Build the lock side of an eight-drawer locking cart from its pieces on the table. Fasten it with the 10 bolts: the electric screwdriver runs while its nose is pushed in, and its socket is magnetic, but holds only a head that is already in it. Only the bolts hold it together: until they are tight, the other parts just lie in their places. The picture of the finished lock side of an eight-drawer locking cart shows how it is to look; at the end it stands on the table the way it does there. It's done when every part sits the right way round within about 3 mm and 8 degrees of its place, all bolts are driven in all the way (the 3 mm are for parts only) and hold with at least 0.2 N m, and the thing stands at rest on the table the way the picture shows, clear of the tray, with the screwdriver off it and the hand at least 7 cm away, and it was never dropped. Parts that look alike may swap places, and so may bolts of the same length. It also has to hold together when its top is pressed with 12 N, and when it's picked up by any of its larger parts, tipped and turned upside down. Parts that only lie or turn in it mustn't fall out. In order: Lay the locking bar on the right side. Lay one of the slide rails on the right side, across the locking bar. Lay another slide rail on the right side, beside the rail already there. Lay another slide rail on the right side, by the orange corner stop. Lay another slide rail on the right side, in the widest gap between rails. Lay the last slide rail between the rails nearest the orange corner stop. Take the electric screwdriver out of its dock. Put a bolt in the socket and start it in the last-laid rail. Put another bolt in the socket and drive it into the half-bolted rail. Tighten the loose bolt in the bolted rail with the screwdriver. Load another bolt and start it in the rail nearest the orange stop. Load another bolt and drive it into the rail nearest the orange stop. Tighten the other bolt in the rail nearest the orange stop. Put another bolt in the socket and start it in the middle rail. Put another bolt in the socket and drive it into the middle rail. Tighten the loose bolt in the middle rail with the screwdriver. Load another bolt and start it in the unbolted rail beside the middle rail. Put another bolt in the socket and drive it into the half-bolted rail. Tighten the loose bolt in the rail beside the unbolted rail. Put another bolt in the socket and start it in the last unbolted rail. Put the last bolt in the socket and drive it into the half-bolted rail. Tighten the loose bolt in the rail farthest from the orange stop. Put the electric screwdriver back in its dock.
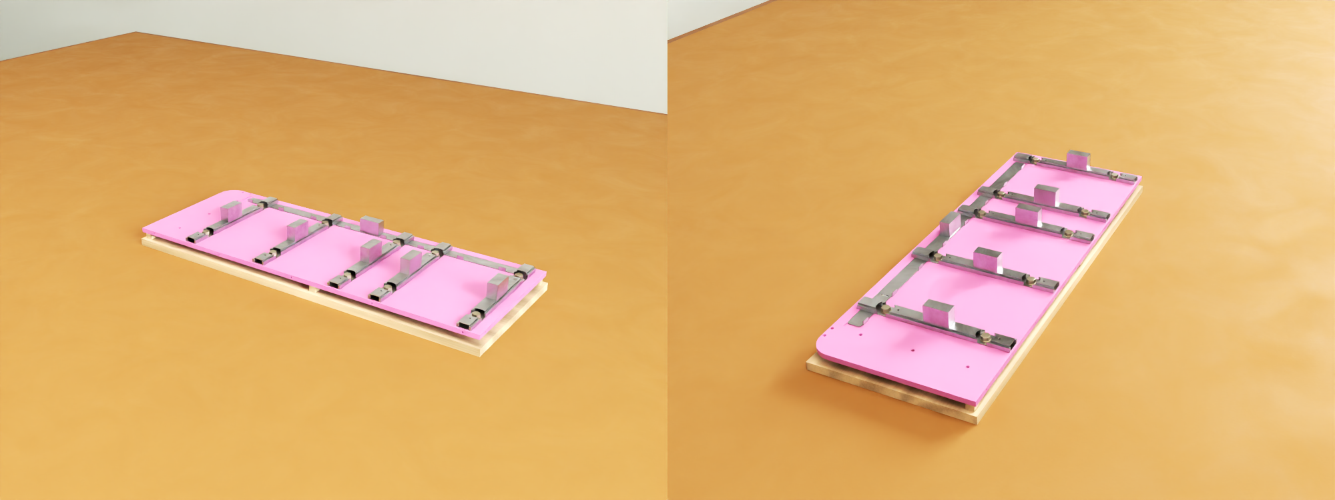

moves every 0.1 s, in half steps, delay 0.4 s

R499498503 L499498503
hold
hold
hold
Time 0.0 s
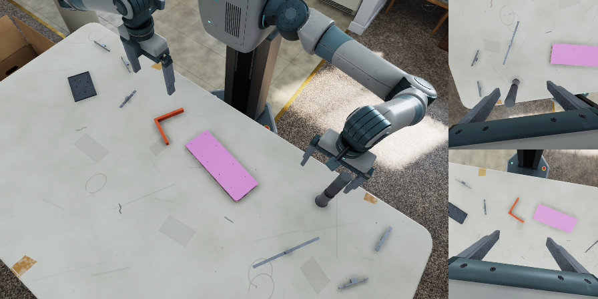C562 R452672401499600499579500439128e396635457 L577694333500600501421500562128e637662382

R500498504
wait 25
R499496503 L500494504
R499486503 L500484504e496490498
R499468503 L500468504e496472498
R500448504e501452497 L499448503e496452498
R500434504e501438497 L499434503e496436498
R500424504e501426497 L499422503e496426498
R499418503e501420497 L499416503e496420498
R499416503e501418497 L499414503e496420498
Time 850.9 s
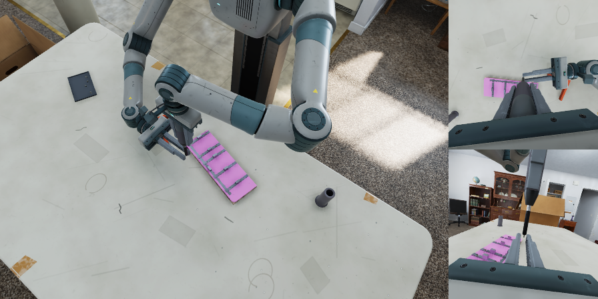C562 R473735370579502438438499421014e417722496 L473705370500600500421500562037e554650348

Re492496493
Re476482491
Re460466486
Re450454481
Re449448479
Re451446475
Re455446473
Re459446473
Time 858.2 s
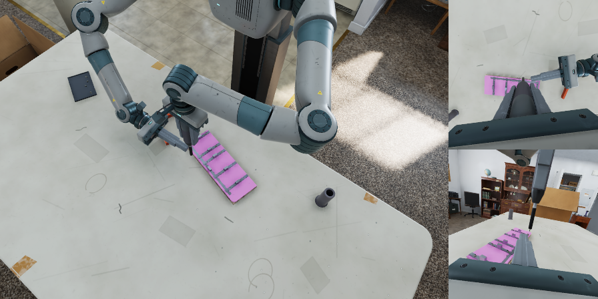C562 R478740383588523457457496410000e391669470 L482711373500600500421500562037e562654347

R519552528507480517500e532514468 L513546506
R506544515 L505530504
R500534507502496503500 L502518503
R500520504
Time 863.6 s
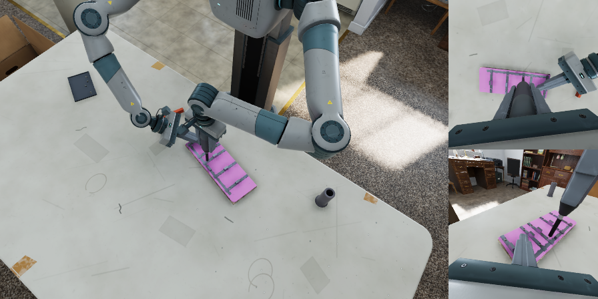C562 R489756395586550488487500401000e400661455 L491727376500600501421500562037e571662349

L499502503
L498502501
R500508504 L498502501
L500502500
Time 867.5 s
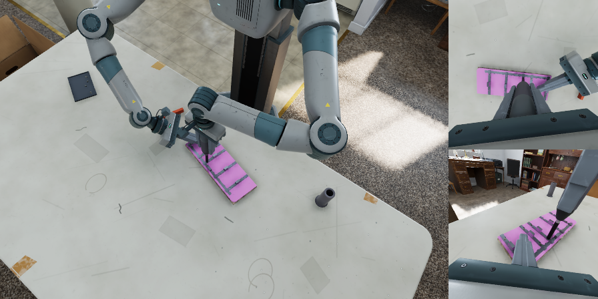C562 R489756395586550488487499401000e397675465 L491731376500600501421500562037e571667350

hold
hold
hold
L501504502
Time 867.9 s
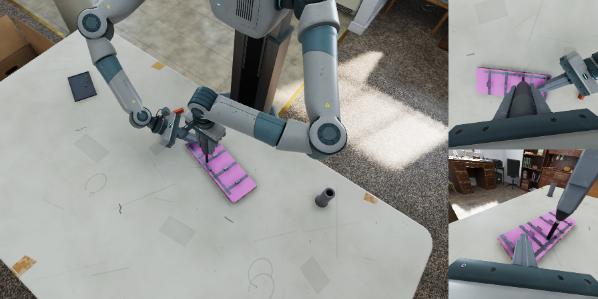C562 R489756395586550488487499401000e397675465 L490731376501600501421500562037e571667350

hold
hold
hold
hold
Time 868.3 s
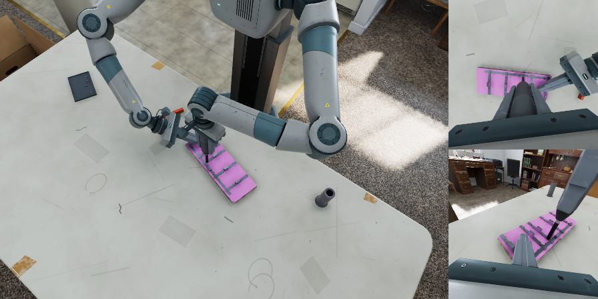C562 R489756395586550488487499401000e397675465 L490731376501600501421500562037e571667350

hold
L501504502
hold
hold
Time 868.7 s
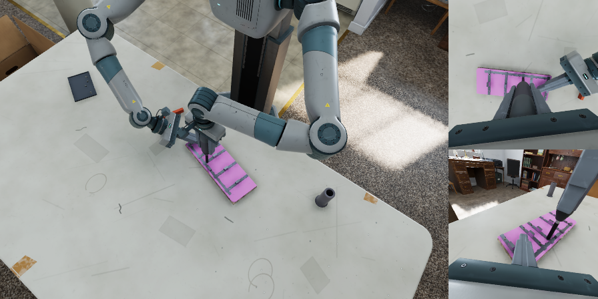C562 R489756395586550488487499401000e397675465 L491732376500600501421500562037e571667350

hold
hold
hold
L501504502
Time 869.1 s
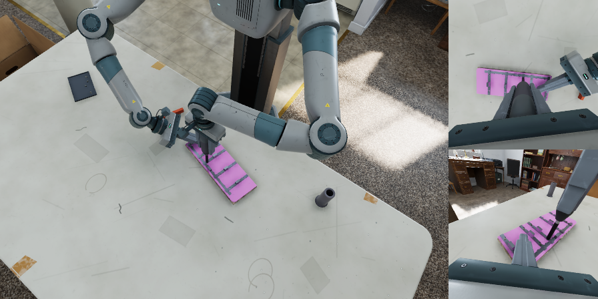C562 R489756395586550488487499401000e397675465 L491732376500600501421500562037e571667350

hold
hold
hold
hold
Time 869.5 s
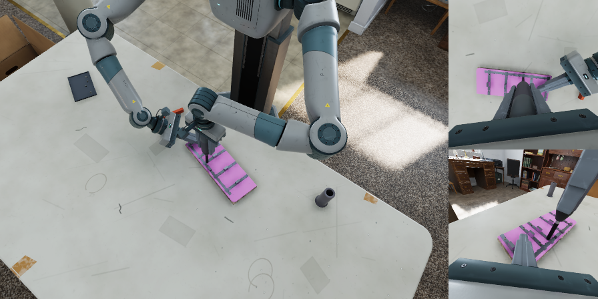C562 R489756395586550488487499401000e397675465 L491732376500600501421500562037e571667350

L501504502
hold
hold
hold
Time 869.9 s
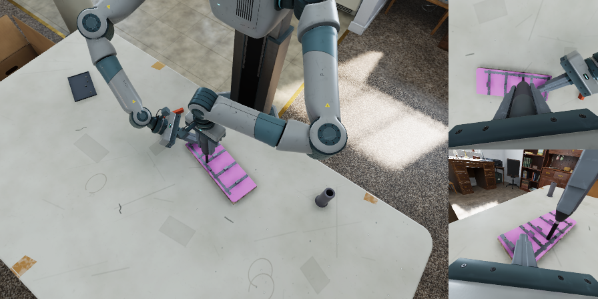C562 R489756395586550488487499401000e397675465 L491732376500600501421500562037e571667350

hold
hold
hold
hold
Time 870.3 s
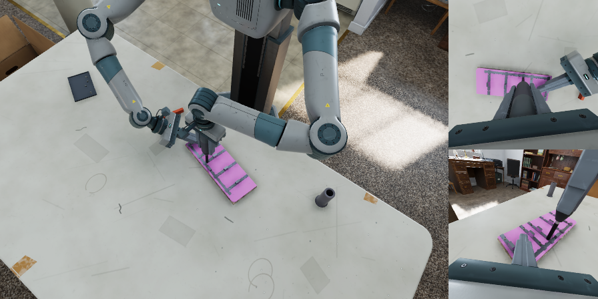C562 R489756395586550488487499401000e397675465 L491732376500600501421500562037e571667350

hold
hold
hold
hold
Le500524507
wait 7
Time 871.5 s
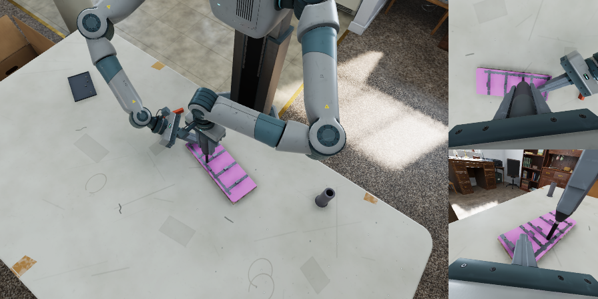C562 R489756395586550488487499401000e397675465 L491732376500600501421500562037e571670351

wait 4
R499508503 L499502503
L499498503
L499492503
L501490502
L500488500
L500488500
hold
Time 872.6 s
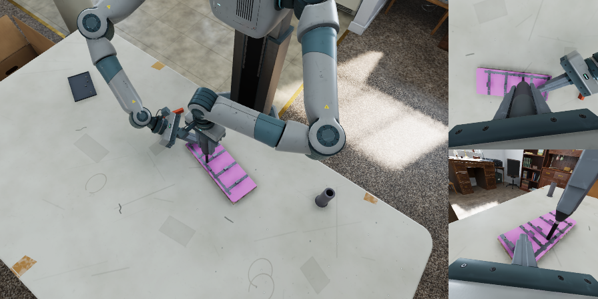C562 R489756395586549488487499401000e397675465 L490731376501600501421500562037e571670351

hold
hold
hold
hold
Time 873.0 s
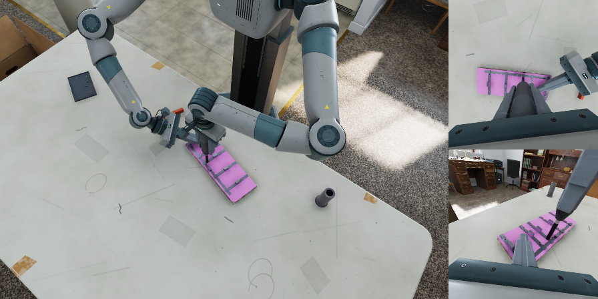C562 R489756395586549488487499401000e397675465 L491731376500600501421499562037e571669350

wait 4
L502486503
L502478503
L509470508
L519472517
L535476528
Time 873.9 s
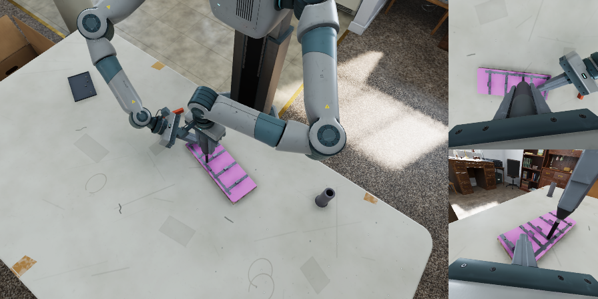C562 R489756395586549488487499401000e397675465 L491730376500600501421500562037e571669350

L549482541
L557490548
L560496548
L551500540
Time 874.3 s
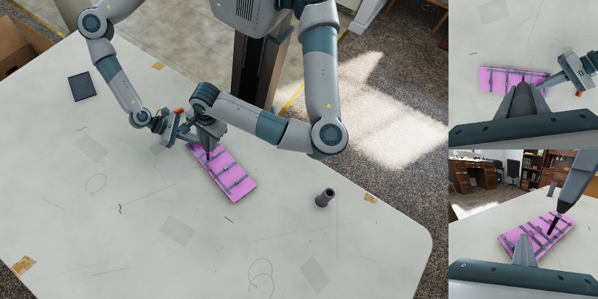C562 R488756395586549488487499401000e397675465 L494726378500600501421500562037e573667350

L539502531
L523504519
L511506512
L503504505
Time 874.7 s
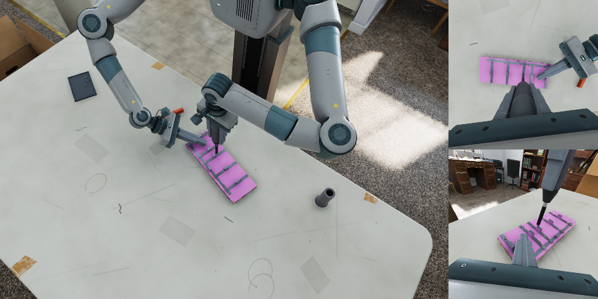C562 R489756395586549488487499401000e397675465 L503726385500600500421500562037e579668350

L499504503
hold
L499502503
hold
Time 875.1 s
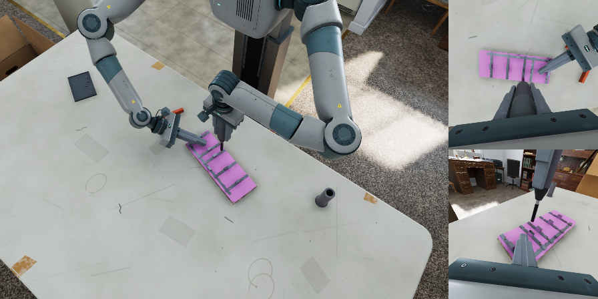C562 R489756395586549488487499401000e397675465 L505727387500600501421500562037e581669351

hold
hold
hold
hold
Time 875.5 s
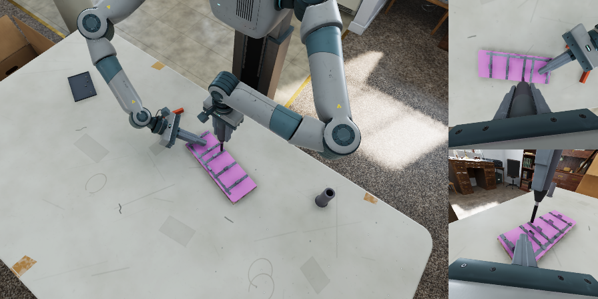C562 R489756395586549488487499401000e397675465 L505728387500600501421500562037e581669351

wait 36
L500498500
L500502500
L500504500
L500506500
L500506500
L501506502
L499504503
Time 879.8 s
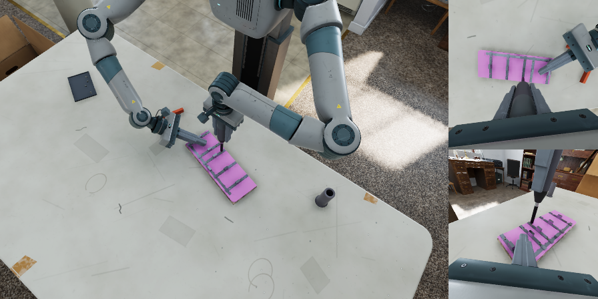C562 R489756395586549488487499401000e397675465 L505729387500600501421500562037e581669351

L499504503
L498504501
L500506500
hold
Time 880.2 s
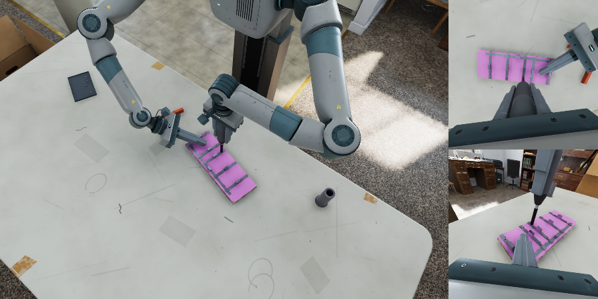C562 R489756395586549488487499401000e397675465 L505730386500600501421500562037e581670351

hold
L501502502
hold
hold
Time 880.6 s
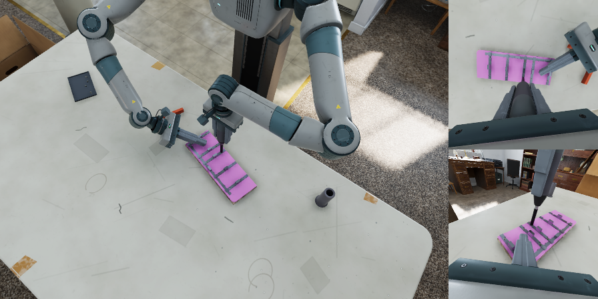C562 R489756395586549488487499401000e397675465 L505731386500600501421500562037e581670351

L500502500
L500504500
hold
hold
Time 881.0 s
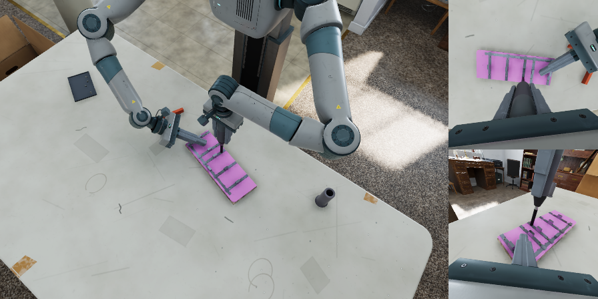C562 R489756395586549488487499401000e397675465 L505731386500600501421500562037e581671351

hold
hold
hold
hold
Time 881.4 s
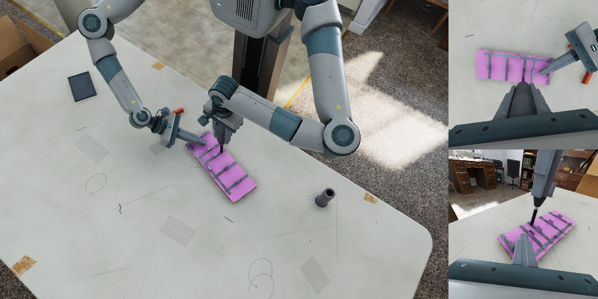C562 R489756395586549488487499401000e397675465 L505731386500600501421499562037e581671351

L500504500
hold
hold
hold
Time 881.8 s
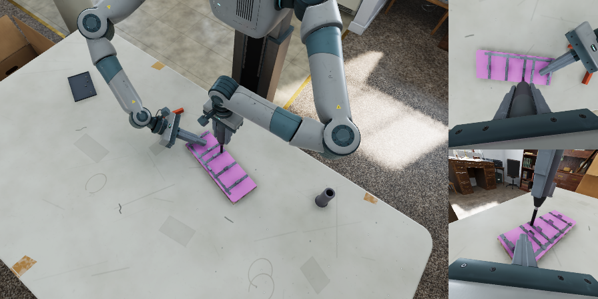C562 R489756395586549488487499401000e397675465 L505732386500600501421499562037e581671351

hold
hold
hold
hold
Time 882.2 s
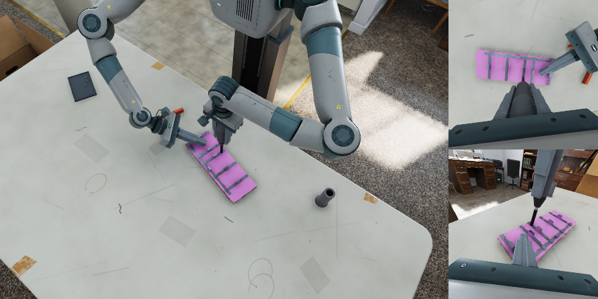C562 R489756395586549488487499401000e397675465 L505732386500600501421499562037e582671351

hold
hold
hold
hold
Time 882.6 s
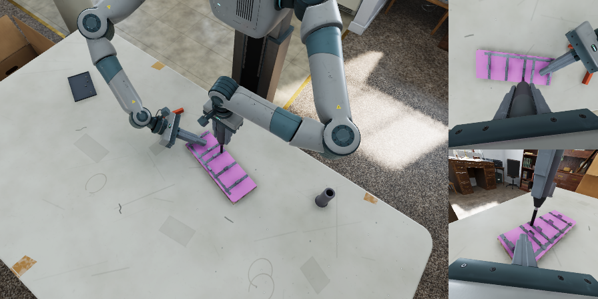C562 R489756395586549488487499401000e397675465 L505732386500600501421499562037e582671351

L498502501498500501500
hold
hold
Le502528511
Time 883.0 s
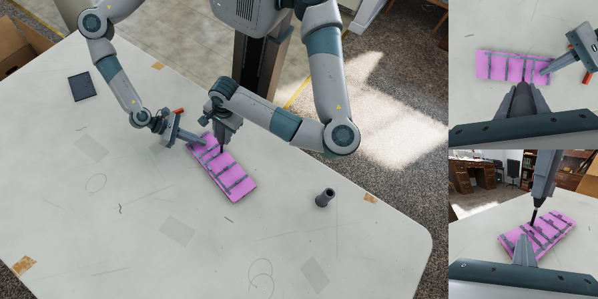C562 R489756395586549488487499401000e397675465 L505732386500600501421499561037e582671352

L500502500
hold
hold
hold
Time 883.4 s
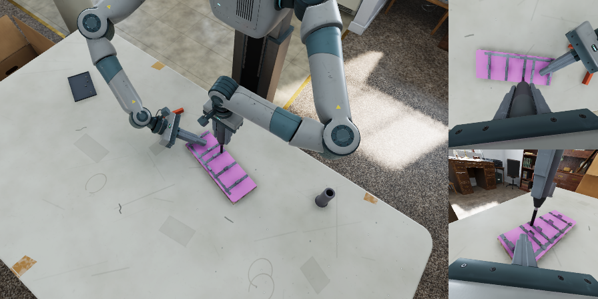C562 R489756395586549488487499401000e397675465 L505732386500600501421500561037e581672352

hold
hold
hold
hold
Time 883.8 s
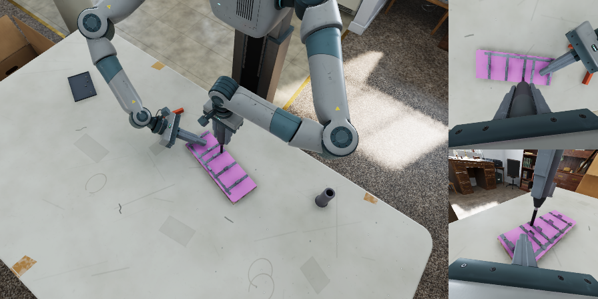C562 R489756395586549488487499401000e397675465 L505732386500600501421499561037e582674353

hold
R499510503 L500500500
R498510504 L500496500
L500492500
L500490500
L500488500
R500512504 L500486500
L498484501
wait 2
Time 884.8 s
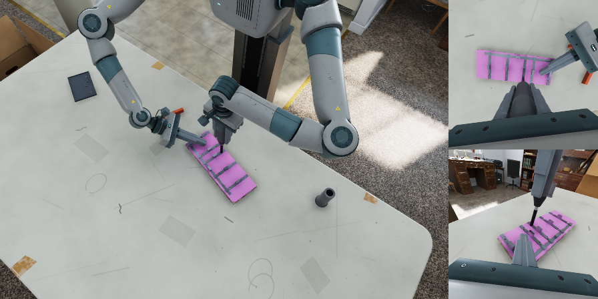C562 R488756395586549488487499401000e397675465 L505731386500600501421499561037e582674353

hold
hold
hold
hold
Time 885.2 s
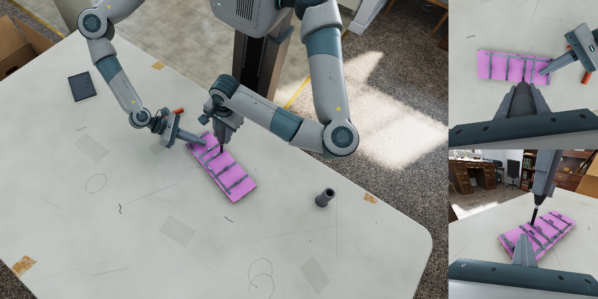C562 R488756395586549488487499401000e397675465 L505730386500600501421500562037e581673352

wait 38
L501494502
R500508504 L501484502
R500504504 L499470503
R499490505 L499450503
R497474506 L499436503e487456485
R484464512503500505500 L499442503e490450483
R468462521504502507500 L502456503e494452485
